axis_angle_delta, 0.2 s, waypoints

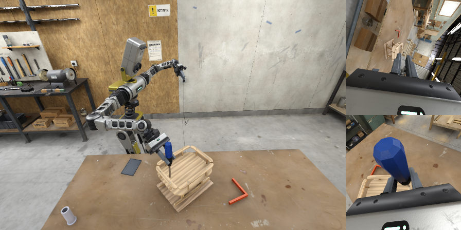R 546 -580 366, 72 -33 -61, -41 -91 0, 32. L 410 275 490, 59 -69 -42, 27 -32 91, 13. Base. Camera 739 -1111 944, -26 82 -51, 96 28 -4

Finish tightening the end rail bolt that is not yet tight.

right position: 1.0 0.2 1.0; rotation: -0.91 -0.28 -0.30 0.1; gripper: 2.2
left position: 0.0 0.0 0.0; rotation: -0.04 0.96 0.29 0.1
base: 0.0 0.0 0.0
